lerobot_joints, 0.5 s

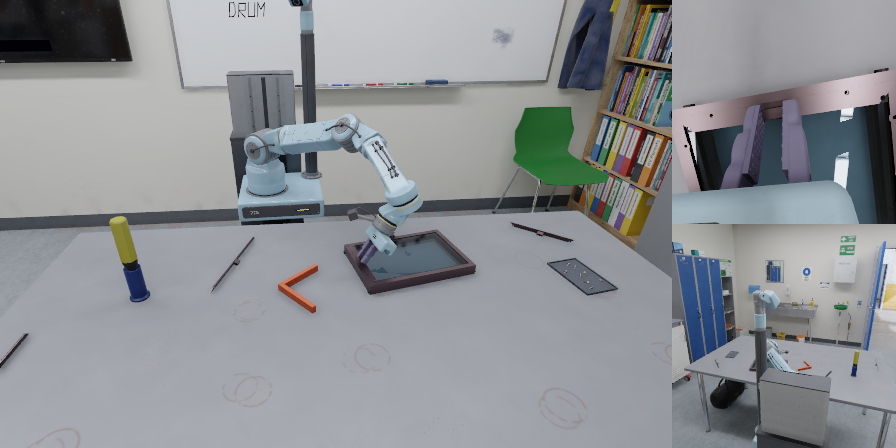R joints -52 70 -45 56 -17 88 -101, 641 277 806, 11 -57 -82, -98 -18 0, 16. Torso joints 430. Base. Camera 1561 88 1414, -87 11 -48, 12 99 0
{"j1.pos": -51.9, "j2.pos": 70.0, "j3.pos": -45.2, "j4.pos": 56.1, "j5.pos": -17.2, "j6.pos": 88.0, "j7.pos": -101.4, "grip.pos": 23, "t1.pos": 430.2, "forward.pos": 0.0, "left.pos": 0.0, "turn_left.pos": 0.0}

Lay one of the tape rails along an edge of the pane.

{"j1.pos": -51.6, "j2.pos": 70.0, "j3.pos": -45.0, "j4.pos": 56.2, "j5.pos": -17.1, "j6.pos": 87.7, "j7.pos": -101.6, "grip.pos": 0, "t1.pos": 430.1, "forward.pos": 0.0, "left.pos": 0.0, "turn_left.pos": 0.0}
